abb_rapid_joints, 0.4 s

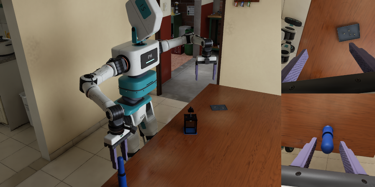R joints 108 79 -117 60 -82 83 -21, 396 -665 926, -1 0 -100, 0 -100 0, 60. L joints 102 67 -94 113 97 -95 -14, 410 318 1000, 0 0 -100, 86 50 0, 109. Torso joints 379. Base. Camera 1050 -1384 1700, -53 74 -41, 82 56 -5
T_ROB_R: MoveAbsJ [107.6,79.1,-117.2,59.6,-82.3,83.5,-20.9], vmax, fine, tool0;
T_ROB_R: g_MoveTo 59.9;
T_ROB_L: MoveAbsJ [102.1,66.7,-94.1,112.5,97.0,-94.7,-13.9], vmax, fine, tool0;
T_ROB_L: g_MoveTo 109.5;
Set_torso [379.4];
Set_base [0.0,0.0,0.0];

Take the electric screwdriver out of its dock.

T_ROB_R: MoveAbsJ [101.6,78.4,-118.1,58.9,-79.3,77.1,-21.5], vmax, fine, tool0;
